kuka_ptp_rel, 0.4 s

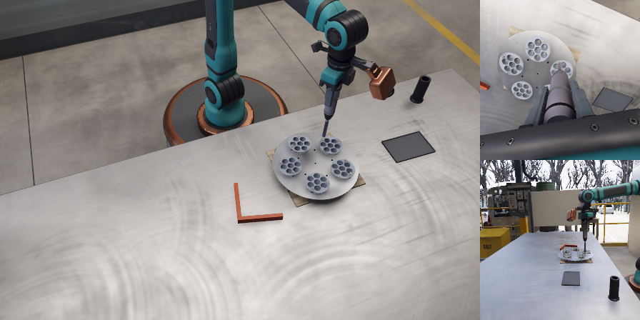R joints -38 -5 103 0 82 -15, 488 341 224, 1 1 -100, -81 59 0, 33. Base. Camera 1384 88 1046, -63 -1 -78, -2 100 0

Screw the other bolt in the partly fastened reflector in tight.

PTP_REL {A1 0.00, A2 0.08, A3 0.10, A4 -0.11, A5 0.03, A6 0.11}
GRIP(0.6)
